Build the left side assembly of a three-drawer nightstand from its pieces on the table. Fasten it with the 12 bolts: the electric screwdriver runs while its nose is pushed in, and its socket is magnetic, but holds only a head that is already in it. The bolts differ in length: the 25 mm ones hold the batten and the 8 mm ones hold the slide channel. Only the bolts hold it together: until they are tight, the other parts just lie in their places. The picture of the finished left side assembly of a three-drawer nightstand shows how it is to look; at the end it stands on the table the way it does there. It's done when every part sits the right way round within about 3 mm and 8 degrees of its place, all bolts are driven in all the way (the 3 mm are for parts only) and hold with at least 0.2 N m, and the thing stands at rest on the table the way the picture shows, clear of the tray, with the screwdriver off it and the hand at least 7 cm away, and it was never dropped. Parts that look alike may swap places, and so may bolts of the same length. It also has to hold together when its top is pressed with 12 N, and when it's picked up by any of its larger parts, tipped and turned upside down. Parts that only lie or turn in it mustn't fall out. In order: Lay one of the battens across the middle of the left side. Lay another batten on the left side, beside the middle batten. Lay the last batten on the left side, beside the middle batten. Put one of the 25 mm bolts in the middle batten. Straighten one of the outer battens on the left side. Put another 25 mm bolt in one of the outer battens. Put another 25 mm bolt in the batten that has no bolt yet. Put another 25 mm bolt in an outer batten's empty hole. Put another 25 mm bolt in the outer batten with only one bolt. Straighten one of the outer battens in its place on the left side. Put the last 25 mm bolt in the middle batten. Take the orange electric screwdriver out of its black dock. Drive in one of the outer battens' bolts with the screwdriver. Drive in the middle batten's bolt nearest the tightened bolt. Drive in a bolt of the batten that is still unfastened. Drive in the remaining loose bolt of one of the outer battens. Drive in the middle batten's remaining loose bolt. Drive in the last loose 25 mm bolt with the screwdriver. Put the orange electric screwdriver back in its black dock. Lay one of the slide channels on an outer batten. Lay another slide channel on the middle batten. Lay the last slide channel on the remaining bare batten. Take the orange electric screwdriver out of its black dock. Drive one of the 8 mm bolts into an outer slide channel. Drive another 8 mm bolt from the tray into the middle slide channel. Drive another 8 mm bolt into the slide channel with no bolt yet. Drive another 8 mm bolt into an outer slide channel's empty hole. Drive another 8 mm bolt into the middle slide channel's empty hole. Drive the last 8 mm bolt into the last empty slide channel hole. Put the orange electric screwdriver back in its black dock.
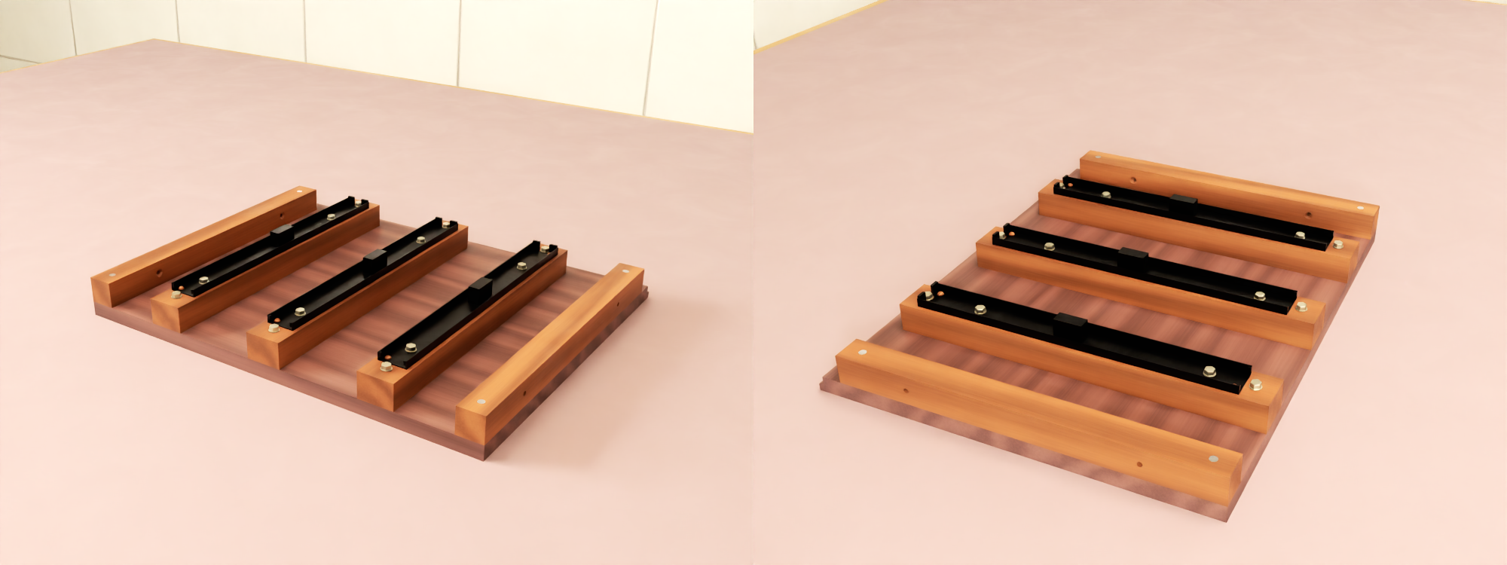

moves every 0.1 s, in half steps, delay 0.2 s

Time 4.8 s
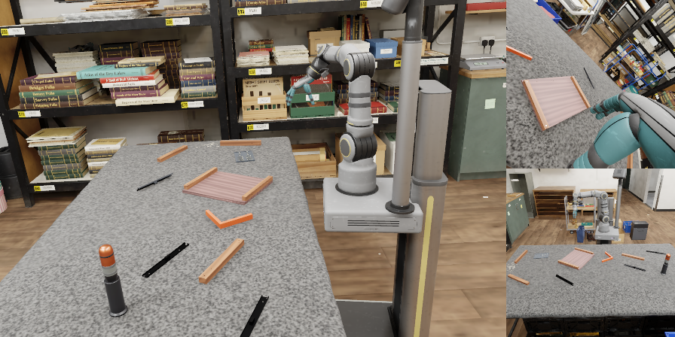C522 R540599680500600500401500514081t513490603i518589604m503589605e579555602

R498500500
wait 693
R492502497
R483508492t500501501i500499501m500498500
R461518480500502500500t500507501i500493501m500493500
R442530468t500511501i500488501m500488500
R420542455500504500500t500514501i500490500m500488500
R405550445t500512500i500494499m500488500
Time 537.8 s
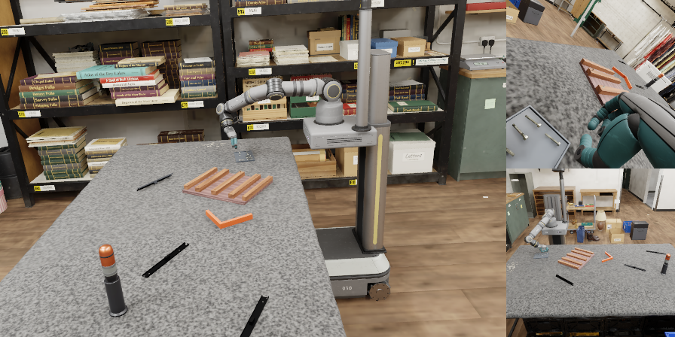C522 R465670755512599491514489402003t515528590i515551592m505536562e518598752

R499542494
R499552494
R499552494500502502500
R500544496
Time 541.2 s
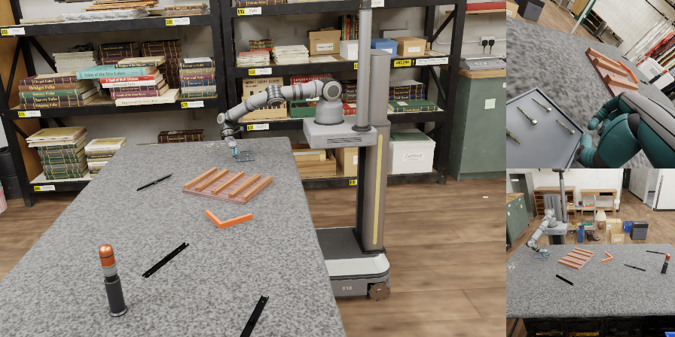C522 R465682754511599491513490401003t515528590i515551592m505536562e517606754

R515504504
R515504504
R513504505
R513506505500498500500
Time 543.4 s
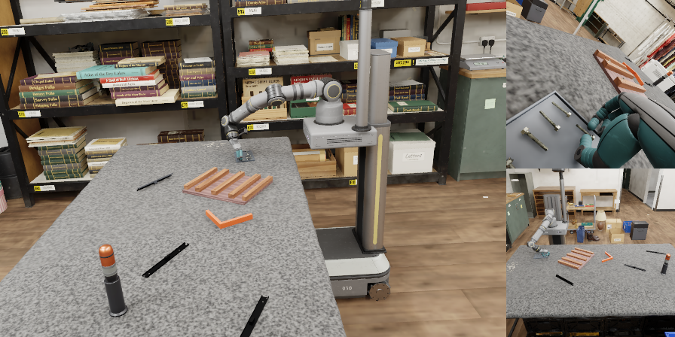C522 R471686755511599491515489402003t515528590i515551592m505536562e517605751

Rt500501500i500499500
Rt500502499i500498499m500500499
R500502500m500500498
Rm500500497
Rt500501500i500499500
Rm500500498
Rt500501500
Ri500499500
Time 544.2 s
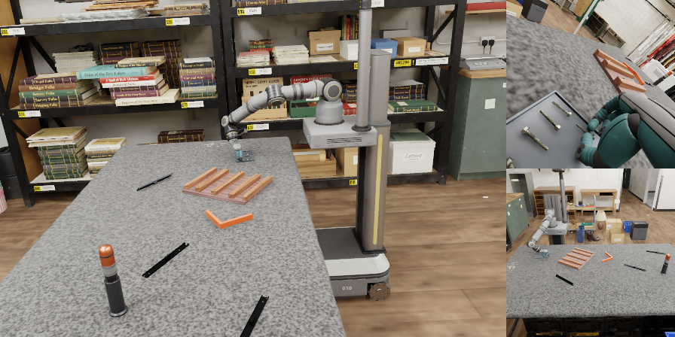C522 R471686755511599491515490402000t515530590i515548591m505536559e517605751

Rt500501500
Rt500500501i500501501m500500502
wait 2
Rm500500502e499498508
R500502500t500502500i500498501m500500502
Rt499505500i500496501
Ri500495500
Rt500504500
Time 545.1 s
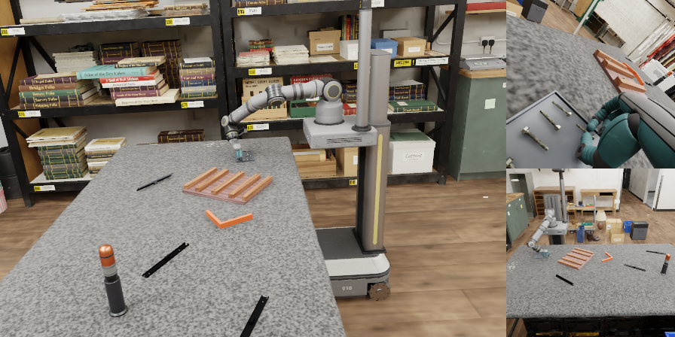C522 R471686755511599491515489402000t515531591i516548591m506536561e517605751

Rt500500499i500499499
Ri500498499m500500498
hold
Ri500499499m500500498
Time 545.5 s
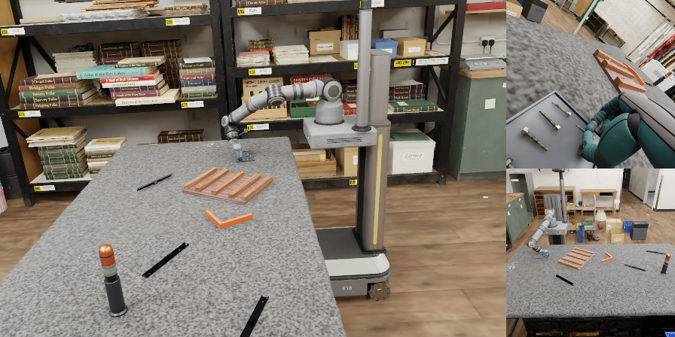C522 R471686755511599491515489402000t514534591i516545592m506536562e517605751

Rm500500498
Rt501502499
hold
Ri500499500
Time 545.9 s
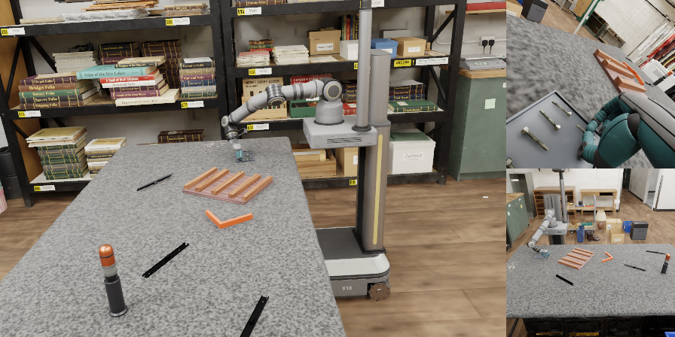C522 R470686755511599491515490402000t514533590i516545591m506536559e517605751

Rt500501500
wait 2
Re499492512
R500500502
R500498502
R500494502
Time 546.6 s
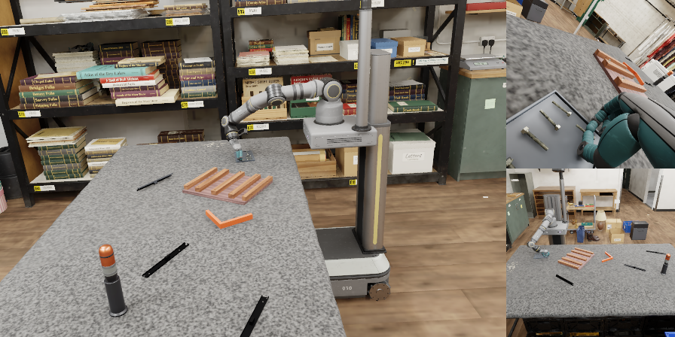C522 R470686755511599491515490402000t515534590i516545591m506536558e517604752

R500488500
R500482500
R500480500
R500484502
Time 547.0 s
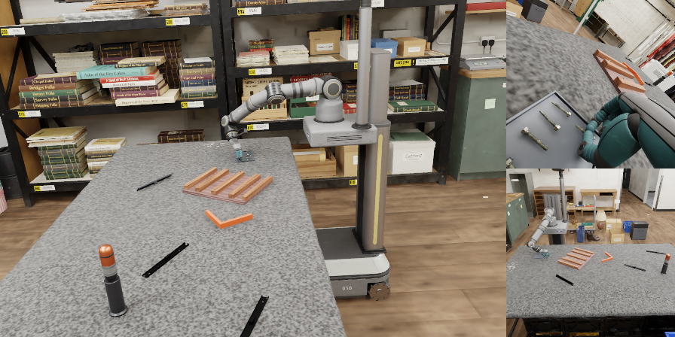C522 R470685755511599491515490402000t515534590i516545591m506536558e517603752

hold
hold
hold
hold
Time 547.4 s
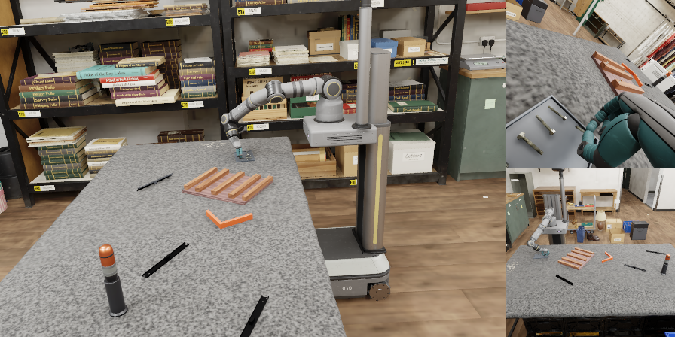C522 R470683755511599491515490402000t515534590i516545591m506536558e517601752

R500498500
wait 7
Ri500498499
hold
hold
hold
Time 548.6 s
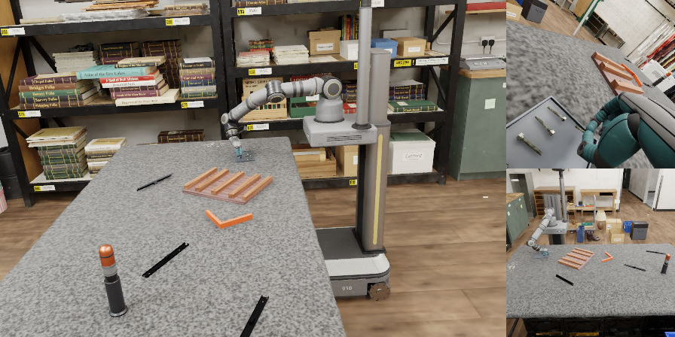C522 R470683755511599491515490402000t515534590i516545591m506536558e517601752

hold
hold
hold
hold
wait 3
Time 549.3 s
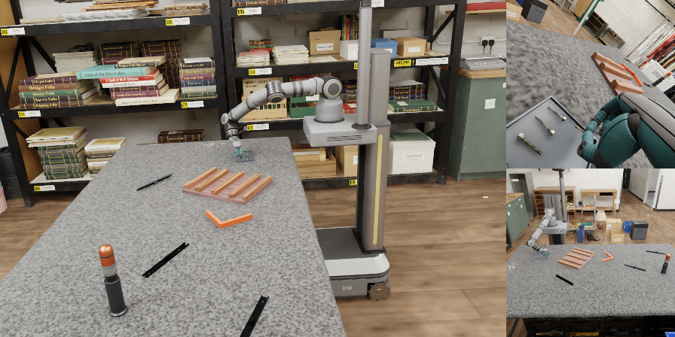C522 R470683755511599491515490402000t515534590i516544591m506536558e517601752

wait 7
R500494502
R500488502
R500472502
R500454502
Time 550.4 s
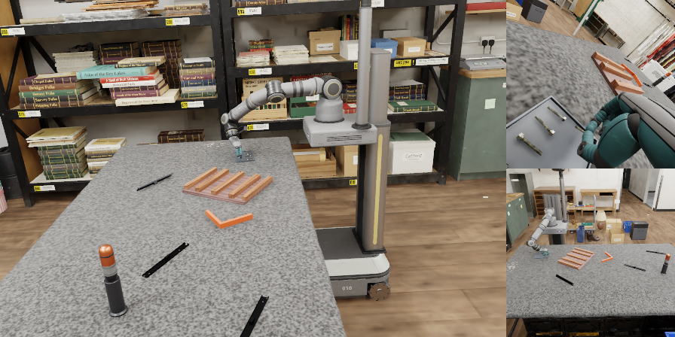C522 R470683755511599491515490402000t515534590i516544591m506536558e517601752

R494442503499498506500
R488436503499496512500
R476446505499494522500
R468460504498494532500
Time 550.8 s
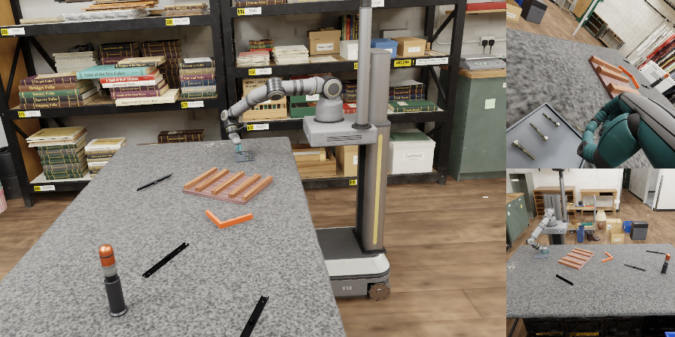C522 R470677755511599491515489402000t515534590i516544591m506536558e518597750

R460476503497492541500
R456486503495492545500
R452492504495492547500
R452494504494492549500
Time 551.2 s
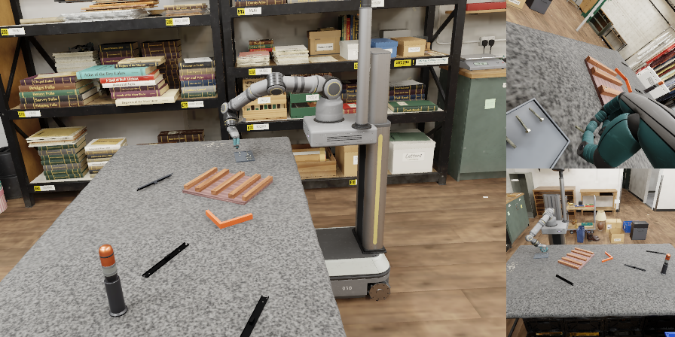C522 R466670756496599490520491402000t515534590i516544591m506536558e519591749

R450496504494494549500
R450498506494494549500
R448498506492494549500
R449498508492494549500
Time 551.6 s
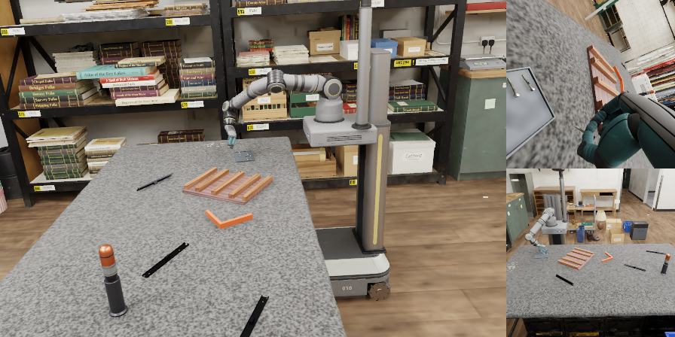C522 R457669756471595486526494404000t515534590i516544591m506536558e519588750

R450498506490494550500
R450500506489494548500
R454500505491496545500
R458502505490496539500
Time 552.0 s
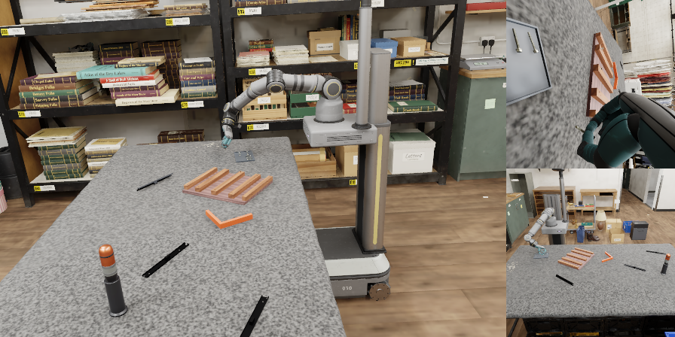C522 R449668757448583481531497405000t515534590i516544591m506536558e518589753

R468500504492498531500
R478500503495498523500
R488500501
hold
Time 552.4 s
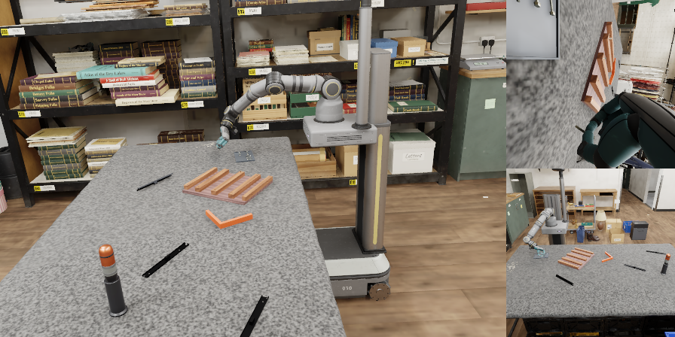C522 R442668757432569475534500406000t515534590i516544591m506536558e518592757

hold
hold
hold
hold
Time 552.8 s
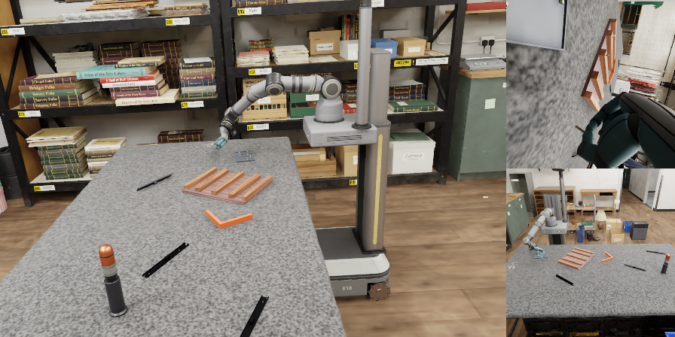C522 R440668757428565474534500406000t515534590i516544591m506536558e517593758

hold
B499503500
B497512500
B494525500
B491539500
B488550500
B487558500
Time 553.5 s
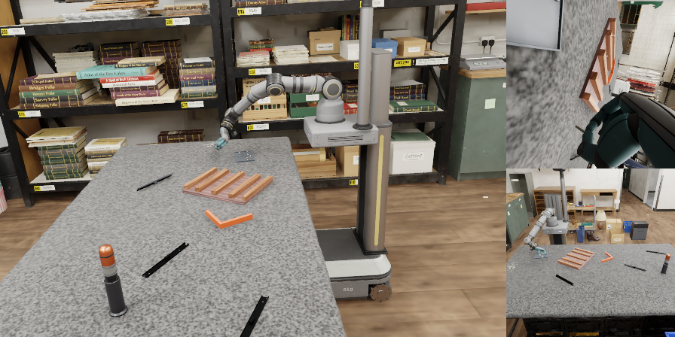C522 R441668753428564474534500406000t515534590i516544591m506536558e519593753

B486561500
B486560500
B487555500
B489547500
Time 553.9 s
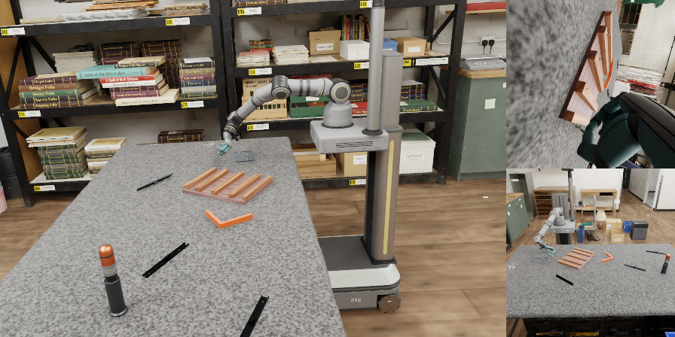C522 R447668730428565474534500406000t515534590i516544591m506536558e524593730

B491535500
B495521500
hold
hold
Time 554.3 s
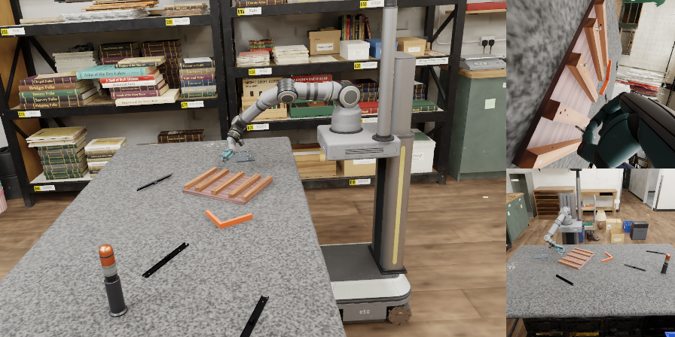C522 R451668709428565474534501406000t515534590i516544591m506536558e529593711

hold
hold
hold
hold
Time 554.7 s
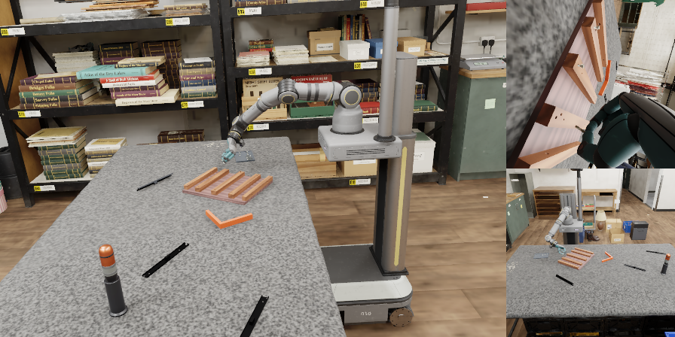C522 R452668708428565474534500406000t515534590i516544591m506536558e529593709

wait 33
R500502500
R500506502
R502514502
R502522504
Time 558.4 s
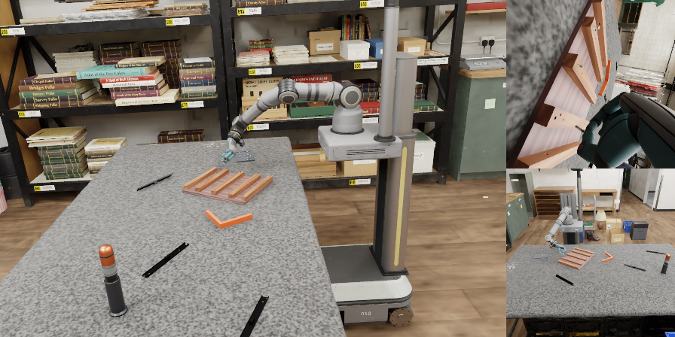C522 R452668708428565474534500406000t515534590i516544591m506536558e529593709

R504526502
R502524502
R502518502
hold
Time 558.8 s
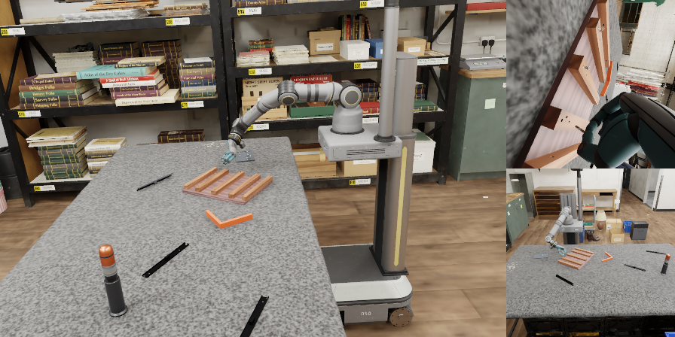C522 R452671708428565474534500406000t515534590i516544591m506536558e529595709

hold
hold
hold
hold
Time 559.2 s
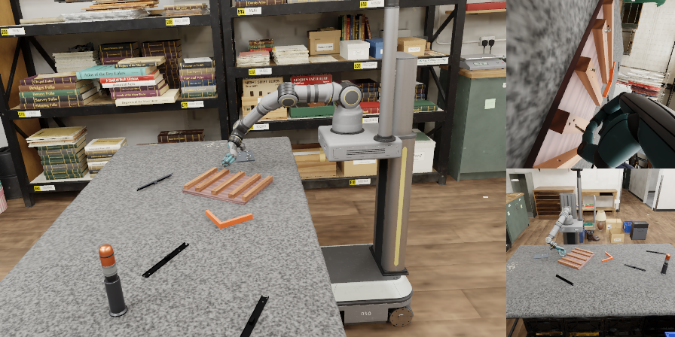C522 R452673708428565474534500406000t515534590i516544591m506536558e529597710

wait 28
R500502500
R500504500
R500506500
R498506502
R498506502
R500506502
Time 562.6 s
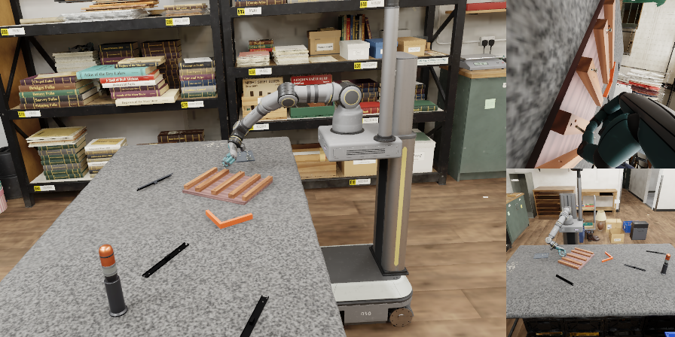C522 R452674708428565474534500406000t515534590i516544591m506536558e529597710

R502506500
R502504500
hold
hold
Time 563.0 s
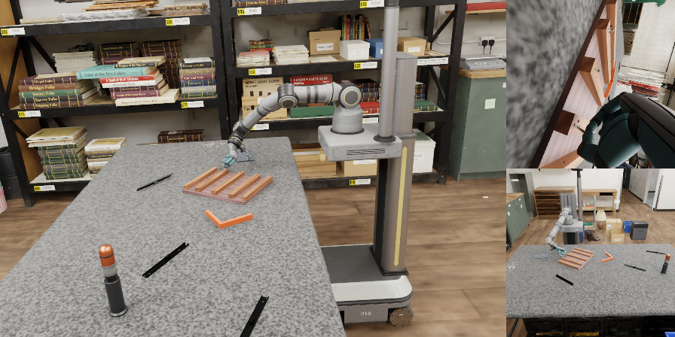C522 R452675708428565474534500406000t515534590i516544591m506536558e529598710

R500500502
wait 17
R500500500
hold
R500502500
R502502500
R502502502
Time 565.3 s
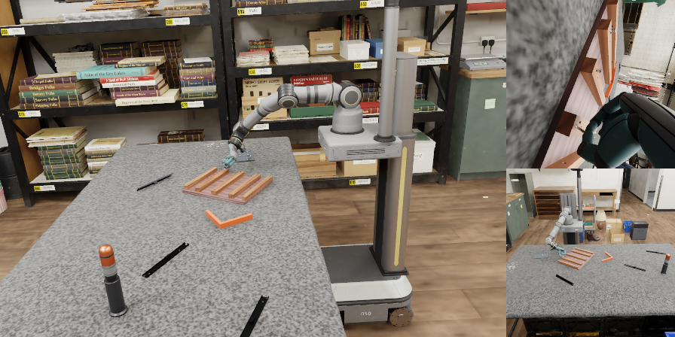C522 R452675708428565474534500406000t515534590i516544591m506536558e529598710

R504502502
R504502502
hold
R502500502
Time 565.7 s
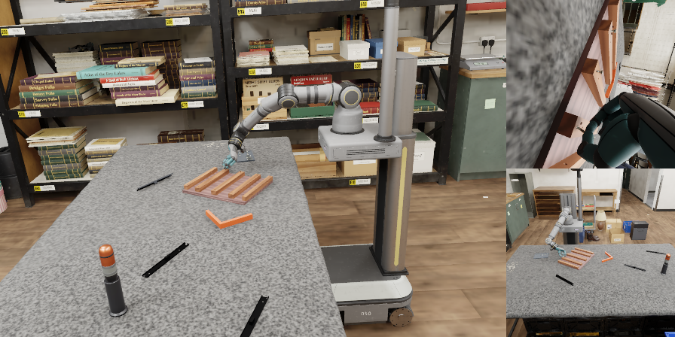C522 R453676708428565474534500406000t515534590i516544591m506536558e529598710

hold
hold
hold
hold
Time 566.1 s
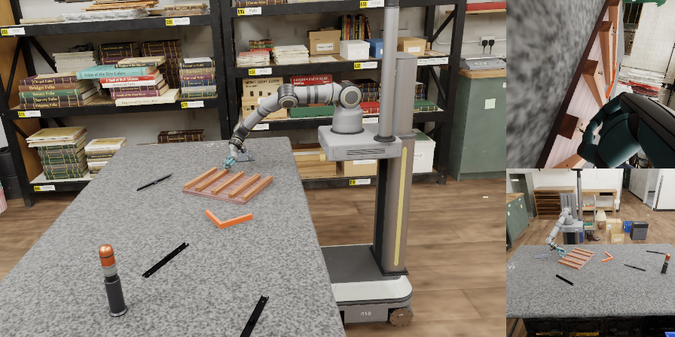C522 R453676709428565474534500406000t515534590i516544591m506536558e529598710

hold
hold
hold
hold
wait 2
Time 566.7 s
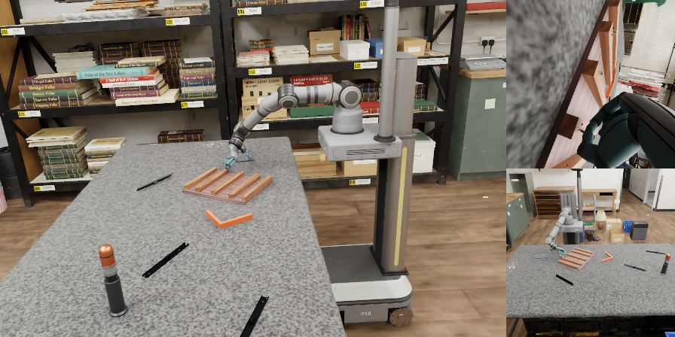C522 R453676709428565474534500406000t515534590i516544591m506536558e529598710

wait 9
R502498502
hold
R504500504
R504500504
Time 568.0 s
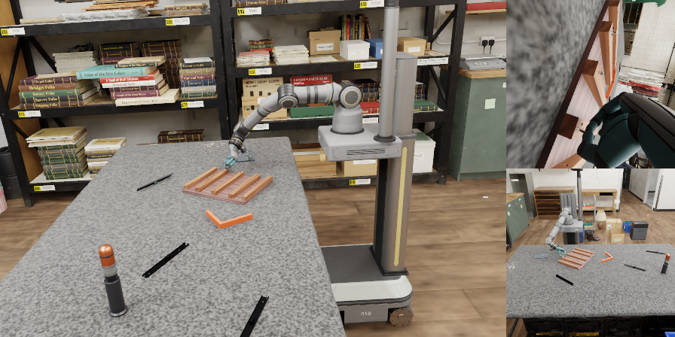C522 R453676709428565474534500406000t515534590i516544591m506536558e529598710

R506502503
hold
R504500504
R502500502
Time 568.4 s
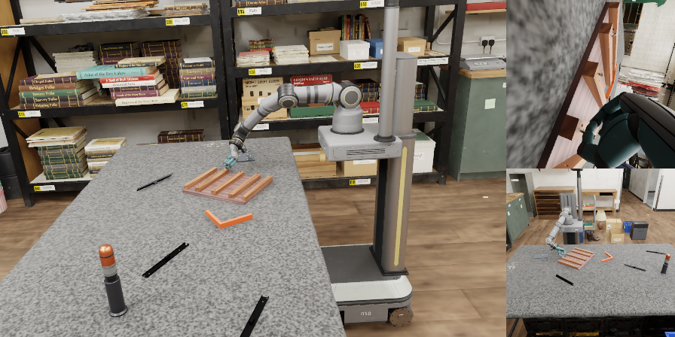C522 R454676709428565474534500406000t515534590i516544591m506536558e529598710

hold
hold
hold
hold
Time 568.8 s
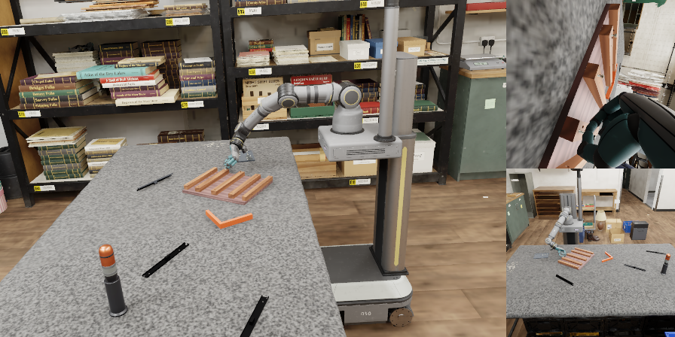C522 R454676709428565474534500406000t515534590i516544591m506536558e529598710

hold
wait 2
Rt500501500i500499500
Rt500499500i500501500
Rt500498500i500502500
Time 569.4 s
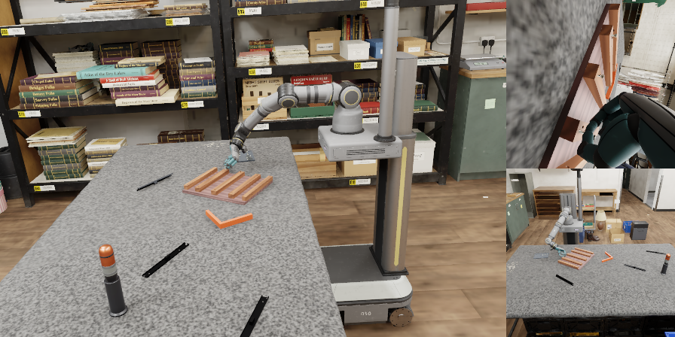C522 R454677709428565474534500406000t515534590i516544591m506536558e529598710

Rt500497500i500503500
Rt500495500i499506500m500500502
Rm500500503
hold
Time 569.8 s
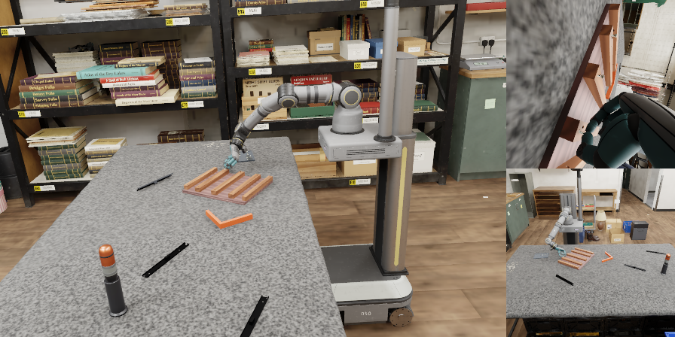C522 R454677709428565474534500406000t515531590i516547592m506536558e529598710

hold
Rm500500501
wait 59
R500496502
R500492502
R500482502
R502472502500504498500t500501500
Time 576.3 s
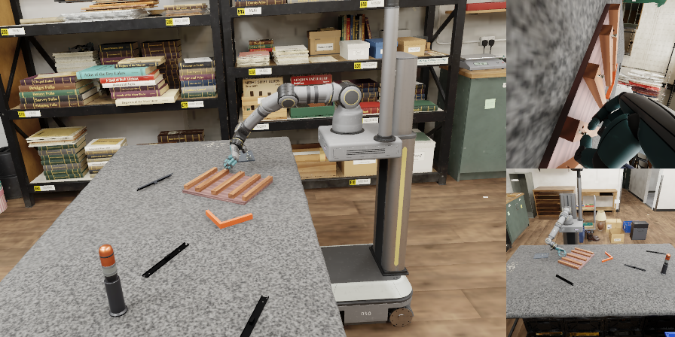C522 R454676709428565474534500406003t515528590i515551592m506536562e529598710

R505464505502510496500i500499500
R507464511501518494500
R510470517503528492500
R513480525503536488500
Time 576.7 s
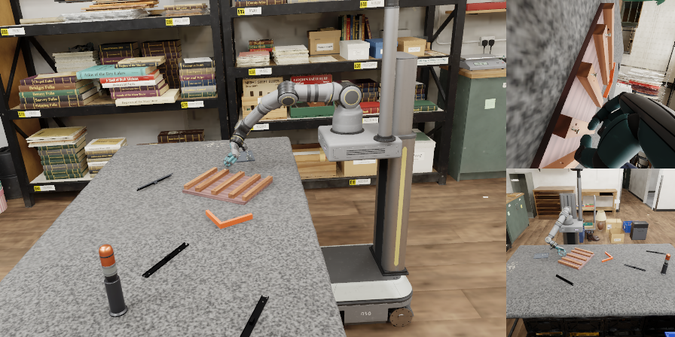C522 R454673710428565476532500405003t515528590i515551592m506536562e529595709

R516488530502542486500
R518494532502546484500
R518498534500548484500
R518498534500548484500
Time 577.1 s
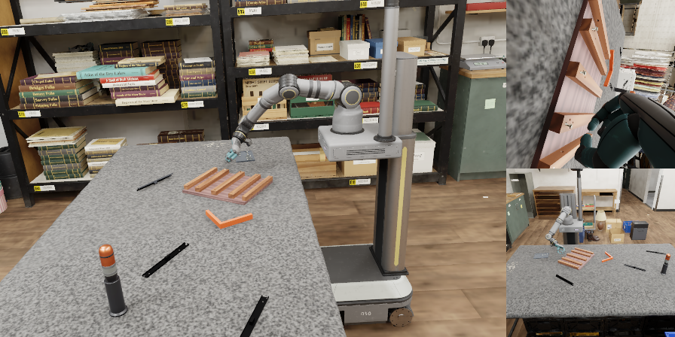C522 R456669713429569489516500401002t515529590i515550592m506536562e530587706

R518498534498548484500
R518496534498548482500
R518496536496548482500
R518496536496548482500e512476482
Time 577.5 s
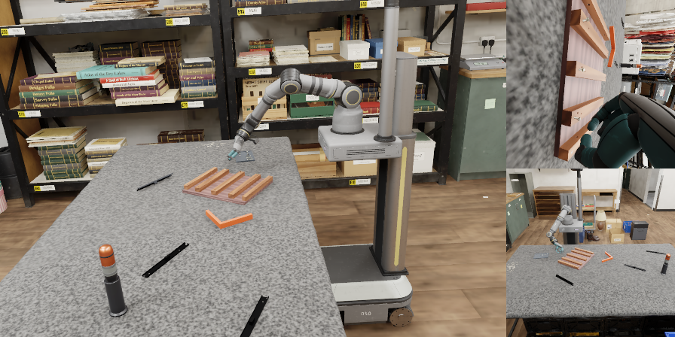C522 R459669719435575507490500401002t515529590i515550592m506536562e532581703

R516498536496548484500
R516496536494548485500
R514498537492548485500
R514498537492548485500
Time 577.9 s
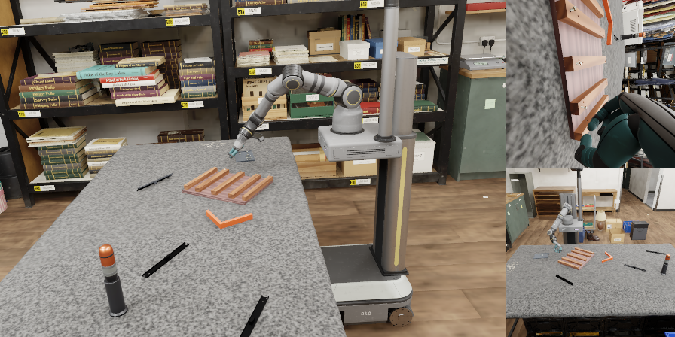C522 R462669725446581521464500407002t515529590i515550592m506536562e534576700

R515498539490548487500
R516500536490548487500
R516500536488548487500
R516500536488548487500
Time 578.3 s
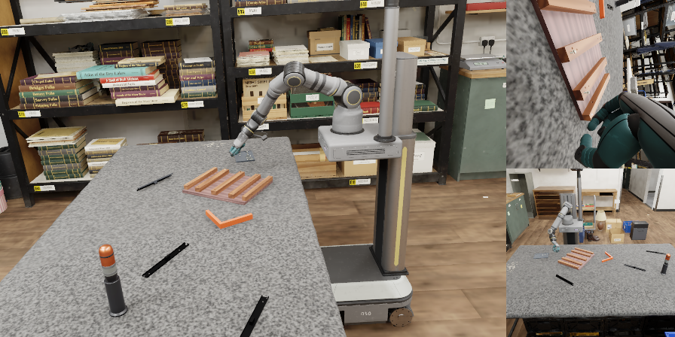C522 R465669731459586530441500419002t515529590i515550592m506536562e536573700

R517500538489546489500
R515500539487546489500
R515500539487548491500e502492504
R517498538485548492500
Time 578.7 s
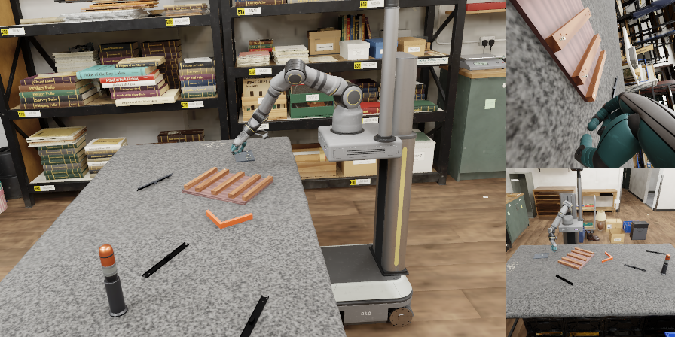C522 R468669737473591533422500437002t515529590i515550592m506536562e537571700

R517498538485548494500
R517500538485548494500
R517500538485548494500
R517500540485548496500
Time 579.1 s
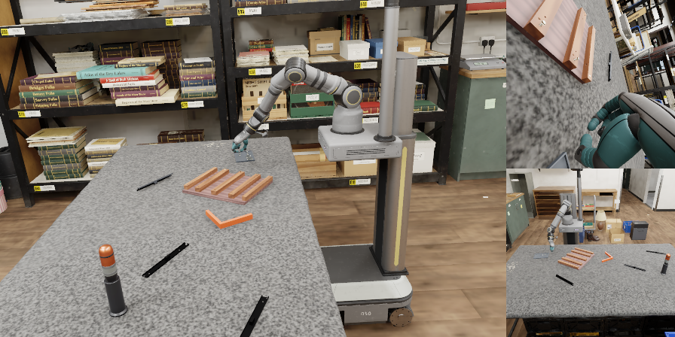C522 R471669743486594531409500459002t515529590i515550592m506536562e537569702

R517498540484548498500
R517498542484548498500
R517496542484548500500e504492520
R519498542484548500500
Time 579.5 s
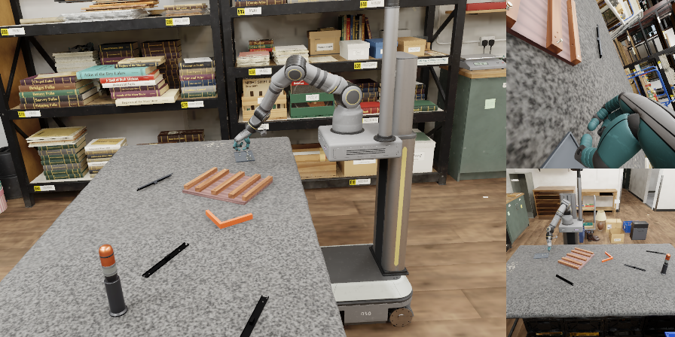C522 R474670749496597525401500484002t515529590i515550592m506536562e538568705

R519498540484548502500
R519498540484548502500
R517500538484546504500
R517500538484546504500e503496522
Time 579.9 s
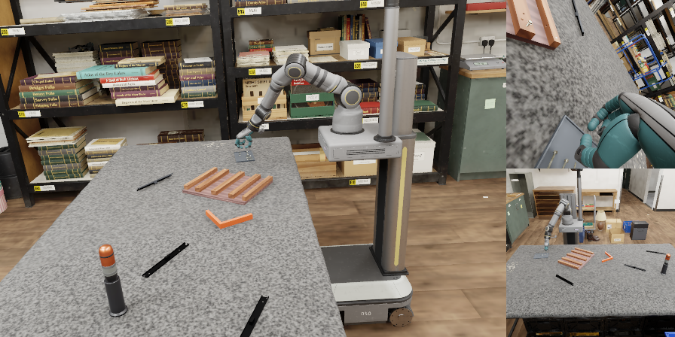C522 R477669755502599517401500510002t515529590i515550592m506536562e538566708

R519502538485546506500
R521500540485548506500
R521502540485548508500
R521500540485548508500
